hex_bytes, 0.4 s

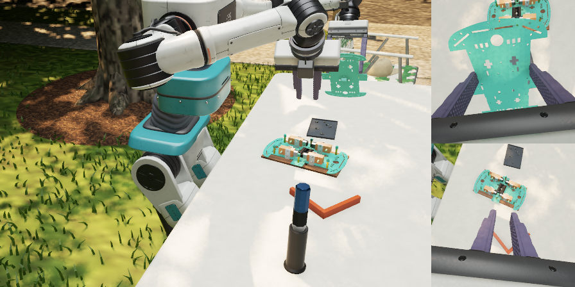R 212 354 915, 19 80 57, 96 -5 -26, 27. L 435 444 1370, -14 83 -54, -92 9 38, 98. Base. Camera 658, -1 47 88, 100 1 0

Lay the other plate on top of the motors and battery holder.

B347C9A4974DA3A311CA5C019138AA729C8961E509800800800
